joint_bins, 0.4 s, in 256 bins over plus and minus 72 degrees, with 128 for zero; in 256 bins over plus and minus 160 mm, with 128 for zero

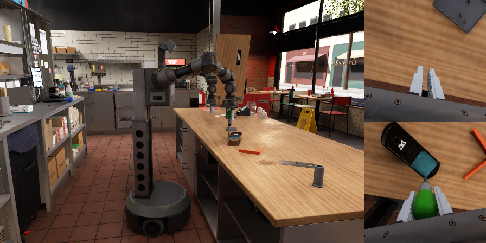R joints 112 25 -125 96 -62 17 -58, 563 -228 955, 2 2 -100, 61 -79 0, 35. L joints 109 42 -123 120 -65 2 0, 450 297 912, 0 0 -100, 27 -96 0, 11. Torso joints 726. Base. Camera 375 -1977 1272, -8 98 -19, 100 8 0

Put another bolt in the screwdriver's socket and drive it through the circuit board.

127 128 128 128 128 127 128 0 128 128 128 128 128 128 128 26 128 128 128 128
